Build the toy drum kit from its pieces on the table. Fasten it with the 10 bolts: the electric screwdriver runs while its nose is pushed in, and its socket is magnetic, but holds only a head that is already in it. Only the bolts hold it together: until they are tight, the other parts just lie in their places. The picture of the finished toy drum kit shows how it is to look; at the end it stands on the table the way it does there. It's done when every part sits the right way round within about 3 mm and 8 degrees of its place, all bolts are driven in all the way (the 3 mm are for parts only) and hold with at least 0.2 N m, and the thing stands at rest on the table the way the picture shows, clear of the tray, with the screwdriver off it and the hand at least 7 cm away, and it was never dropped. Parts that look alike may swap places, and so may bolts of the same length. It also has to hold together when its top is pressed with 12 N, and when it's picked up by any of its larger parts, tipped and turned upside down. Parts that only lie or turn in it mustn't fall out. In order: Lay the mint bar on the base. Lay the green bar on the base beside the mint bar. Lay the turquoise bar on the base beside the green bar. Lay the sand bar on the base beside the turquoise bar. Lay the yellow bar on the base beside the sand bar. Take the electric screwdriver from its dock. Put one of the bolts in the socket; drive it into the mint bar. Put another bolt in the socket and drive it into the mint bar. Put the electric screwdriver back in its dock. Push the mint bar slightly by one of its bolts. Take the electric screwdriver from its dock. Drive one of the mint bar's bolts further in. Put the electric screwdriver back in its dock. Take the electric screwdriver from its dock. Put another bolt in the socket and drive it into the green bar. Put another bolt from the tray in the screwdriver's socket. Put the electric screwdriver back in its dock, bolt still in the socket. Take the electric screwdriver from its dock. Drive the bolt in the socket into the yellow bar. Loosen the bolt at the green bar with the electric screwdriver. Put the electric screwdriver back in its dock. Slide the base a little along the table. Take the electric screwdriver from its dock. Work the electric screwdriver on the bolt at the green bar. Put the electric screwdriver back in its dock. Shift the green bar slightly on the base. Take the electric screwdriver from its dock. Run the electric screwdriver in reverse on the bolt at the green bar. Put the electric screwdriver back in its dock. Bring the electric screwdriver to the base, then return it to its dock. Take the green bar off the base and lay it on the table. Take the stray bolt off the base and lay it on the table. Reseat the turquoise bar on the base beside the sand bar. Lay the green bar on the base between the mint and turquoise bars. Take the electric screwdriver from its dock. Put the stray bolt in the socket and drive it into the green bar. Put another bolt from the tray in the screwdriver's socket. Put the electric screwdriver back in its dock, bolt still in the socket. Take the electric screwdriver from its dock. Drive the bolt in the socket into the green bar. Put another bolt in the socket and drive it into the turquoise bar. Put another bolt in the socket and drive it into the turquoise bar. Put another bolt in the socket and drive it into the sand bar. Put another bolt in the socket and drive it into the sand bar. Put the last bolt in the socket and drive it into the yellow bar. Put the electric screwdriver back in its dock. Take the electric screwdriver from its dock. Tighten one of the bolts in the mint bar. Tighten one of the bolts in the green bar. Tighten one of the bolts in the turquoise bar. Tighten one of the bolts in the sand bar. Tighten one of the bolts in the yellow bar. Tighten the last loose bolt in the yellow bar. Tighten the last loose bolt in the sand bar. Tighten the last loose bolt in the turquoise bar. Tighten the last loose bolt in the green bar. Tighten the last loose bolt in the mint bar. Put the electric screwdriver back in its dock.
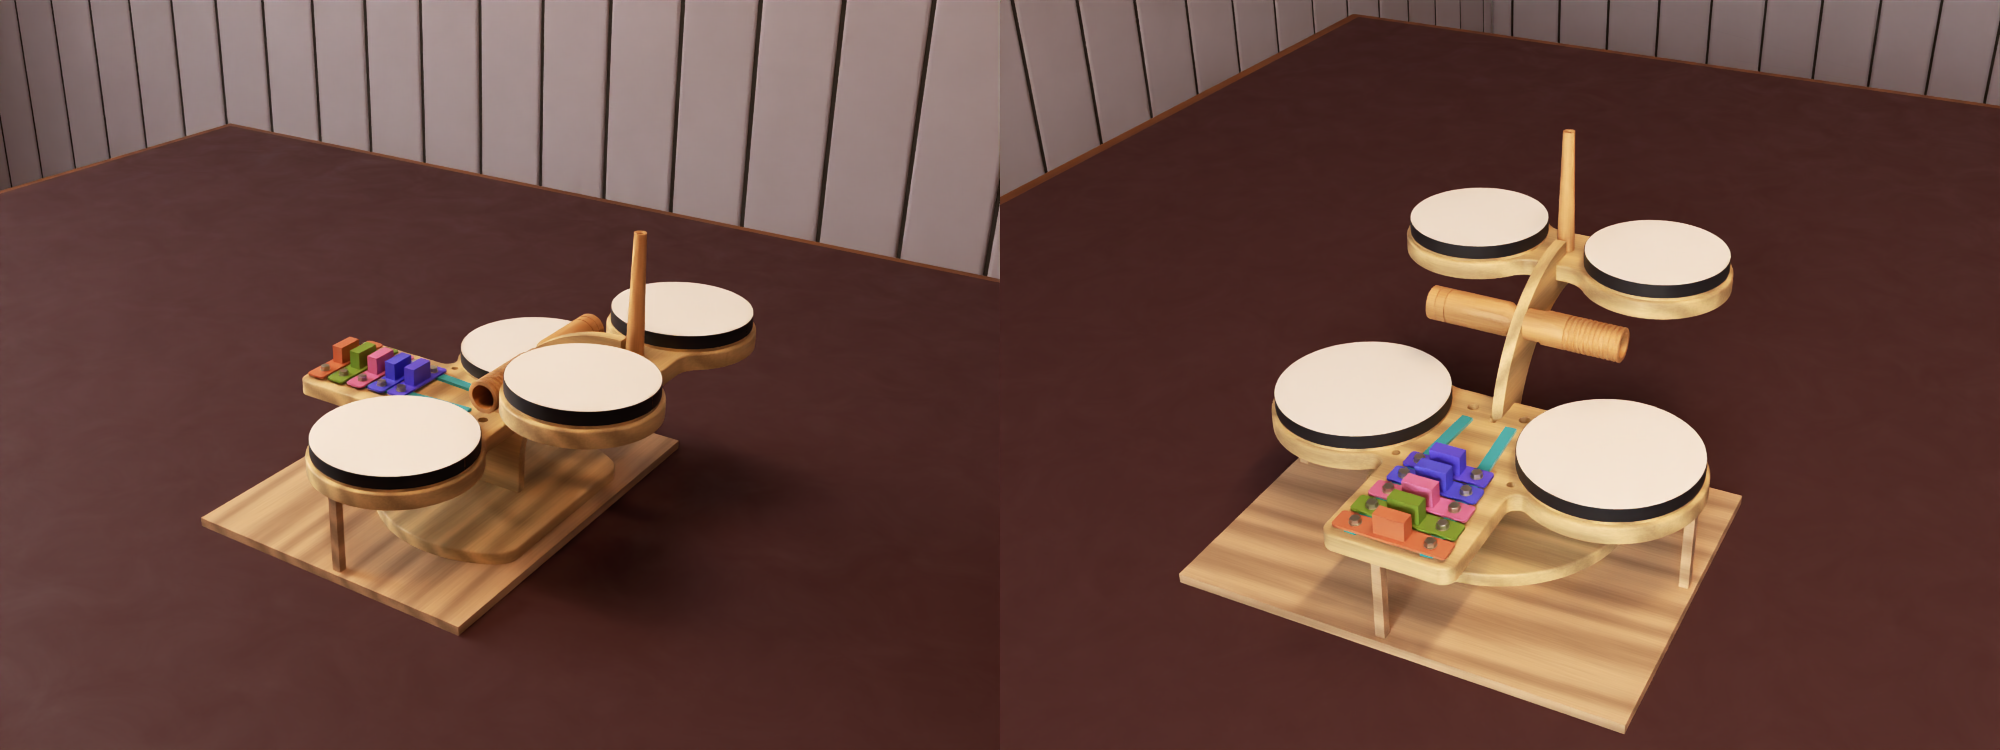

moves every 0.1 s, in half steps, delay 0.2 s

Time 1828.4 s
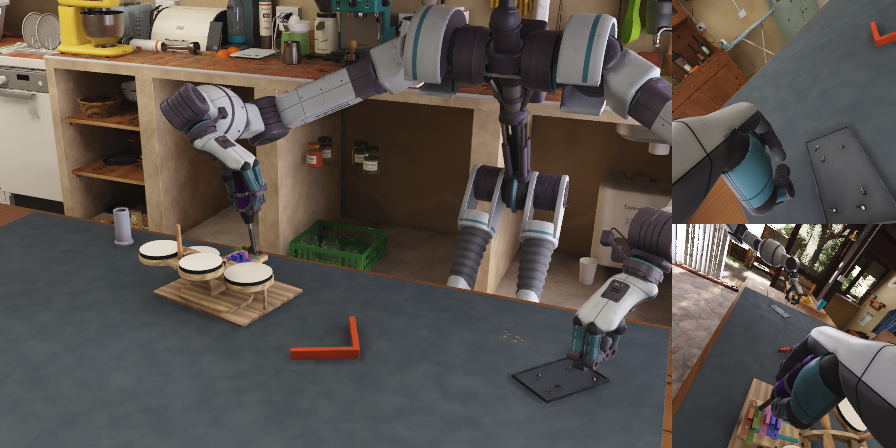C521 R449648659515599497574487434025t523536653i533581654m510582653e450631776 L609678541500600500578500562000t524456634i527428636m509446593e719626626

R499496498503508501500
R501496502500500500500
R499496503497492499500
R500496500500500500500
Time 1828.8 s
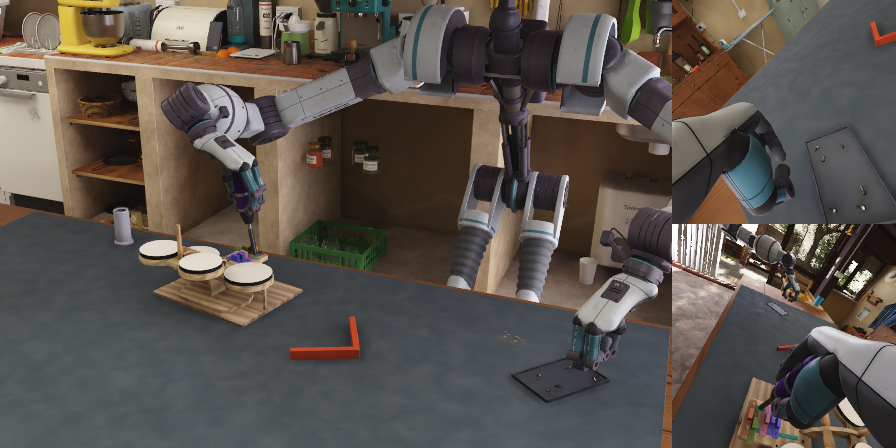C521 R449648659515599498572487432025t523536653i533581654m510582653e450630776 L609678541500600500578500562000t524456634i527428636m509446593e719626626

R500496500503510501500
R501496502500502500500
R499494503496490500500
R500494500498498501500
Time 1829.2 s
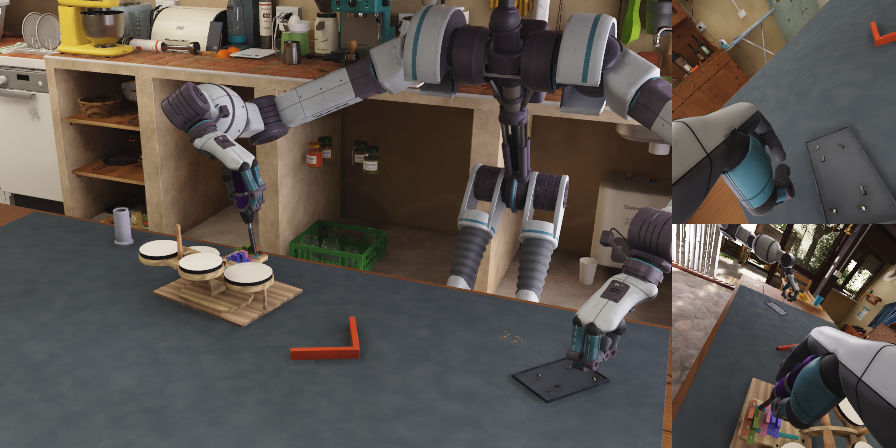C521 R449648659515599497572487432025t523536653i533581654m510582653e450630777 L609678541500600500578500562000t524456634i527428636m509446593e719626626

R501496497503510501500
R500496500502504499500
R499496503497494499500
R500496500500498500500
